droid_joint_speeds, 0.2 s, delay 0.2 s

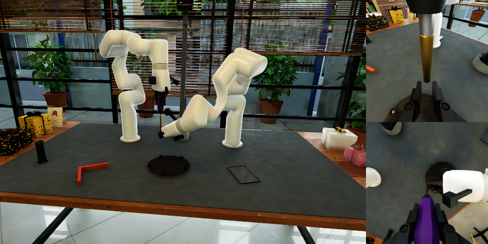R joints 56 -22 -10 123 -3 79 -86, 322 -74 317, -1 0 -100, 72 69 -1, 29. L joints -16 25 51 125 49 60 -131, 339 -54 147, -56 -67 -49, -77 64 0, 20. Camera 1378 136 528, -95 -9 -29, -10 100 2

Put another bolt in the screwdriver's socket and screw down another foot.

[0.00, 0.00, 0.00, 0.00, 0.00, 0.00, 0.00, 1.00, -0.02, -0.01, -0.01, -0.01, -0.02, 0.04, 0.00, 0.87]
